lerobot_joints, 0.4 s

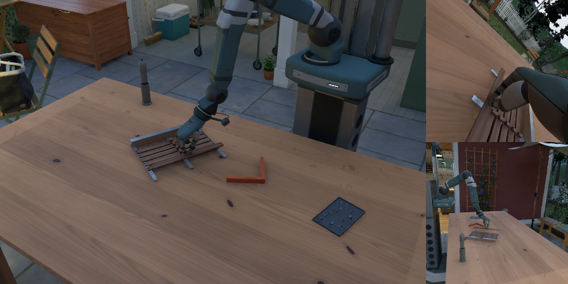R joints 28 53 115 -27 -9, 527 -238 63, -1 -10 -100, 93 -36 3, 0, tips 15 38 124, 16 54 125, 7 45 63. Torso joints 711. Base. Camera 1348 597 880, -63 -55 -55, -65 76 -1
{"j1.pos": 28.1, "j2.pos": 53.2, "j3.pos": 114.7, "j4.pos": -26.6, "j5.pos": -8.7, "grip.pos": 0, "thumb_x.pos": 15.0, "thumb_y.pos": 37.9, "thumb_z.pos": 124.5, "index_x.pos": 16.3, "index_y.pos": 53.9, "index_z.pos": 125.5, "middle_x.pos": 6.6, "middle_y.pos": 45.2, "middle_z.pos": 62.7, "t1.pos": 710.5, "forward.pos": 0.0, "left.pos": 0.0, "turn_left.pos": 0.0}

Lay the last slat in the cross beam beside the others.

{"j1.pos": 29.2, "j2.pos": 56.6, "j3.pos": 112.5, "j4.pos": -26.7, "j5.pos": -9.4, "grip.pos": 0, "thumb_x.pos": 15.9, "thumb_y.pos": 46.0, "thumb_z.pos": 121.7, "index_x.pos": 17.2, "index_y.pos": 46.5, "index_z.pos": 122.9, "middle_x.pos": 6.6, "middle_y.pos": 44.8, "middle_z.pos": 63.1, "t1.pos": 710.5, "forward.pos": 0.0, "left.pos": 0.0, "turn_left.pos": 0.0}
